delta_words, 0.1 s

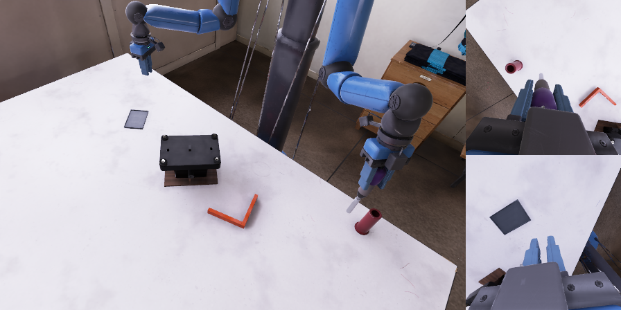R -291 651 1001, 0 100 0, 34 0 94, 15. L 402 543 412, 4 98 -21, -99 1 -13, 35. Base. Camera 835, 7 75 66, 100 -9 0

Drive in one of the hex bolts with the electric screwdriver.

R right 0 tipaway 0 L left 54 up 1 away 2 cw 7 close 10 B500500500
